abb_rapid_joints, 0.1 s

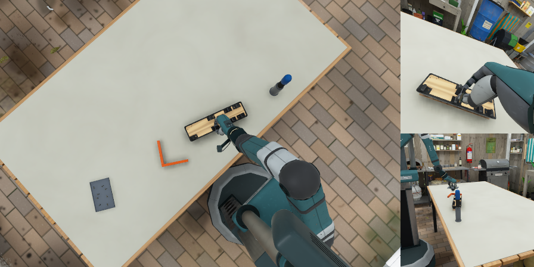R joints -80 38 125 -21 26, 117 500 151, -24 11 -96, 50 87 -3, 5, tips 16 32 124, 16 60 126, 7 45 63. Torso joints 710. Base. Camera -56 440 1386, 8 8 -99, 72 -70 1
MoveAbsJ [-80.3,37.8,125.2,-21.4,25.6], vmax, fine, tool0;
g_MoveTo 5.3;
Set_thumb [16.3,32.1,124.0];
Set_index [16.2,59.9,125.6];
Set_middle [6.7,45.1,62.6];
Set_torso [710.3];
Set_base [0.0,0.0,0.0];

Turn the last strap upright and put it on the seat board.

MoveAbsJ [-84.5,42.6,118.6,-19.0,25.7], vmax, fine, tool0;
g_MoveTo 0.0;
Set_thumb [17.4,41.2,121.8];
Set_index [17.1,49.2,121.8];
Set_base [0.2,0.0,0.0];
